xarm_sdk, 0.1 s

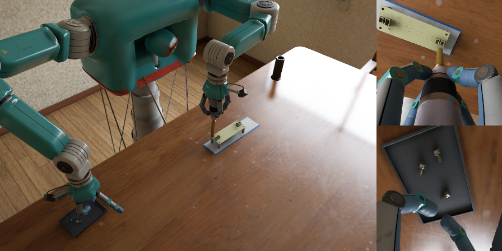R 351 -482 26, 0 0 -100, -53 85 0, 10, tips 0 -12 111, 96 0 109, 0 12 111, -96 0 109. L 411 -19 153, -1 1 -100, 88 -47 -2, 27, tips 0 21 121, 20 0 122, 0 -19 122, -20 0 122. Base. Camera 917 -643 816, -52 52 -67, 70 71 1
right.set_servo_cartesian([351.3, -481.5, 26.4, 179.8, -0.1, -148.1])
right.set_gripper_position(68)
right.move_thumb(0.0, -11.9, 111.0)
right.move_index(95.7, 0.0, 108.9)
right.move_middle(0.0, 11.7, 111.4)
right.move_ring(-96.2, 0.0, 108.6)
left.set_servo_cartesian([410.8, -18.6, 153.1, -178.9, -0.3, 62.2])
left.set_gripper_position(179)
left.move_thumb(0.0, 20.6, 121.2)
left.move_index(20.1, 0.0, 122.1)
left.move_middle(0.0, -19.3, 122.2)
left.move_ring(-19.5, 0.0, 122.3)
base.move(0.0, 0.0, 0.0)

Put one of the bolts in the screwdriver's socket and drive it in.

right.set_servo_cartesian([351.6, -481.6, 26.5, 179.8, -0.1, -148.1])
right.move_thumb(0.0, -11.5, 111.7)
right.move_index(95.9, 0.0, 108.6)
right.move_middle(0.0, 11.5, 110.9)
right.move_ring(-96.0, 0.0, 108.1)
left.set_servo_cartesian([410.8, -19.4, 149.3, -179.0, -0.1, 62.2])
left.set_gripper_position(81)
left.move_thumb(0.0, -4.4, 105.3)
left.move_index(-22.0, 6.0, 82.2)
left.move_middle(0.0, 17.5, 90.4)
left.move_ring(22.4, 8.0, 83.4)
